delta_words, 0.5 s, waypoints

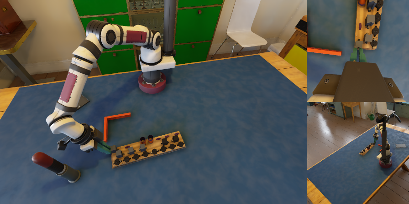R -207 576 226, 29 96 3, 25 -4 -97, 6. Camera 614, -2 77 64, 100 3 0

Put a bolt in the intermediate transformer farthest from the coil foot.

R left 1 down 4 near 1 close 6
